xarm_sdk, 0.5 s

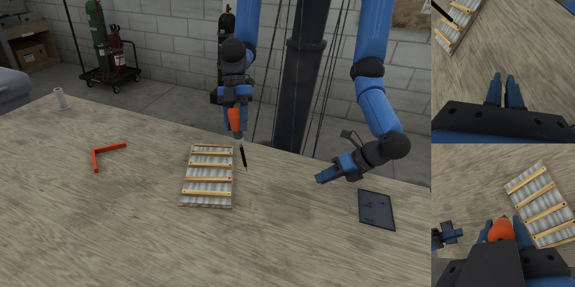R 561 -67 219, 36 24 -90, 2 -97 -25, 39. L 511 208 75, 2 -65 -76, -68 55 -48, 12. Base. Camera 1239 183 665, -74 -35 -58, -43 90 1
right.set_servo_cartesian([561.2, -66.6, 219.1, -164.3, -20.9, -4.7])
right.set_gripper_position(350)
left.set_servo_cartesian([511.1, 208.4, 74.7, -147.7, -25.6, -143.9])
left.set_gripper_position(112)
base.move(0.0, 0.0, 0.0)

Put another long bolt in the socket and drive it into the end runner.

right.set_servo_cartesian([622.5, -168.8, 217.7, -177.5, -21.2, 0.3])
right.set_gripper_position(10)
left.set_servo_cartesian([520.9, 251.8, 65.6, -152.3, 1.4, -176.6])
base.move(0.0, 0.2, 0.0)
